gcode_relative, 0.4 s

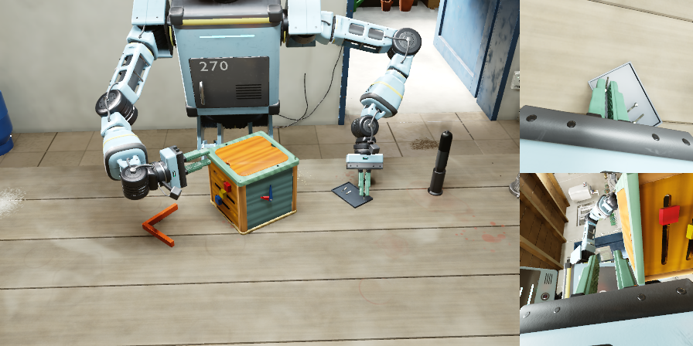R 513 -62 243, -52 85 1, -1 1 -100, 24. L 405 422 24, 59 -4 -81, -8 -100 -1, 6. Base. Camera 1756 80 1049, -82 1 -57, 2 100 -2

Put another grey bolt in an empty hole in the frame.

T2 G91 G1 X-4.4 Y-18.9 Z43.3 A-2.8 B4.4 C0.9 S0.1
